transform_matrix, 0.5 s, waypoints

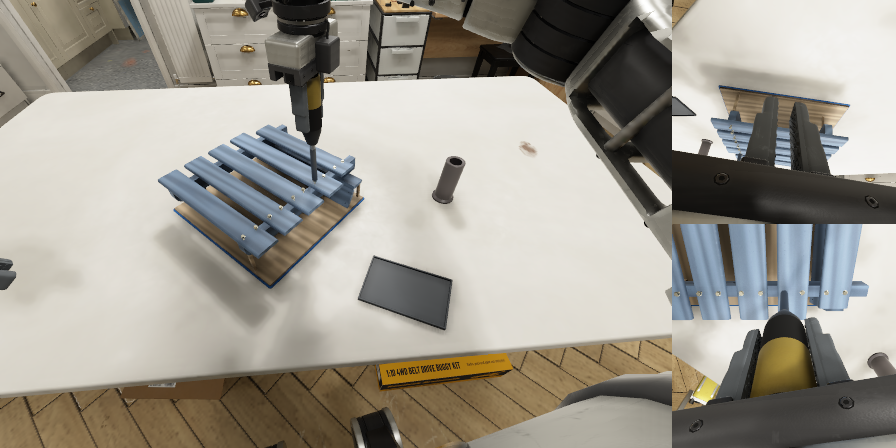R 538 -91 229, 1 0 -100, 76 -64 1, 36. L 375 302 185, 25 -43 -87, 86 51 0, 12. Base. Head -15 49. Camera 115 -20 459, 64 -17 -75, -26 -97 0
right matrix: 0.644 0.765 0.009 0.538 0.765 -0.644 0.001 -0.091 0.006 0.006 -1.000 0.229; gripper: 0.036
left matrix: -0.439 0.863 0.251 0.375 0.747 0.505 -0.432 0.302 -0.500 -0.003 -0.866 0.185; gripper: 0.012
base: 0.000 0.000 0.000
head: -0.262 0.854

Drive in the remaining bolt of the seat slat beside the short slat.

right matrix: 0.643 0.766 0.002 0.538 0.766 -0.643 0.004 -0.091 0.005 -0.001 -1.000 0.220; gripper: 0.020
left matrix: -0.439 0.863 0.250 0.375 0.747 0.505 -0.432 0.302 -0.499 -0.003 -0.866 0.184
head: -0.261 0.854
